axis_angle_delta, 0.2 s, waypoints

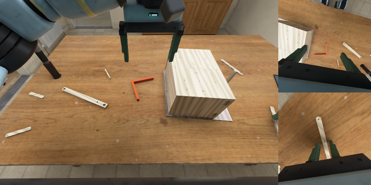R 425 -610 33, 0 0 -100, 40 92 0, 30. L 481 -29 302, 0 0 -100, 0 100 0, 110. Base. Camera 208 0 489, 62 0 -78, -1 -100 0

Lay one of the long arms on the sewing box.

right position: 0.0 0.0 -1.1; rotation: -0.02 1.00 0.02 0.5
left position: 0.0 0.0 0.0
